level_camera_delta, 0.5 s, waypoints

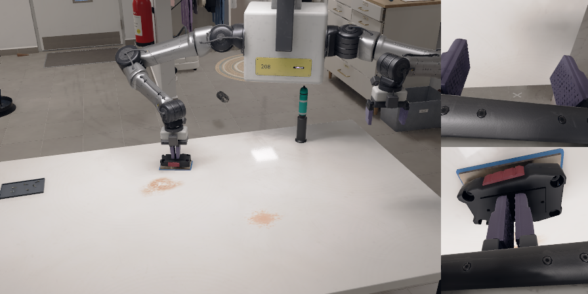R -185 896 1665, 0 100 0, 100 0 -5, 7. L 510 672 1455, 0 100 0, 100 0 -2, 94. Base. Camera 948, -1 46 89, 100 2 0

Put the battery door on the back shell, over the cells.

R501502500500500500493 L500500500 B500500500
